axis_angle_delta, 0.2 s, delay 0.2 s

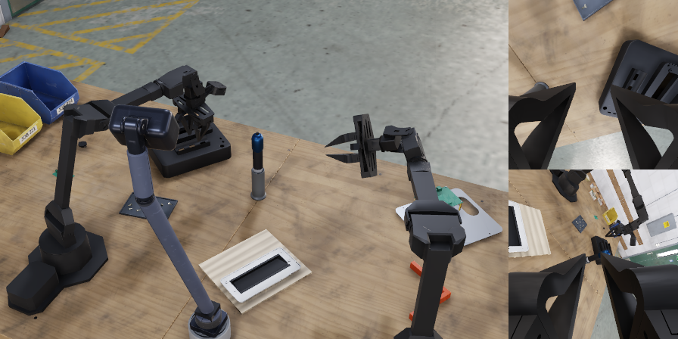R 400 -144 324, -3 91 -40, 47 37 80, 18. L 490 300 184, 3 0 -100, 40 91 2, 42. Camera -810 -521 1282, 70 34 -63, 42 -91 -2

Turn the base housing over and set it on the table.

right position: 0.4 0.2 0.4; rotation: 0.83 0.19 -0.52 4.2
left position: 6.3 5.9 -2.8; rotation: -0.02 -0.05 -1.00 7.5
